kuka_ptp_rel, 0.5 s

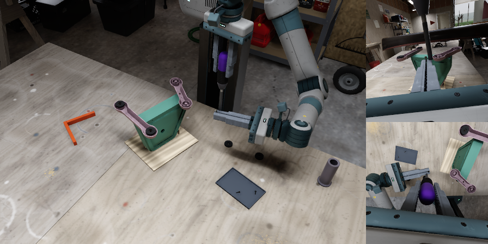R joints 108 -22 -87 60 -74 95 -87, 510 286 401, 0 0 -100, -16 -99 0, 33. L joints 5 37 9 97 -58 83 -74, 515 286 223, 19 -98 -3, -98 -19 0, 2. Torso joints 751. Base. Camera 1257 616 976, -61 -38 -70, -53 85 0

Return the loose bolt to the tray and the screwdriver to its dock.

R: PTP_REL {A1 1.70, A2 -0.11, A3 1.26, A4 -1.48, A5 0.95, A6 1.63, A7 -0.84}
R: GRIP(23.0)
L: GRIP(4.4)
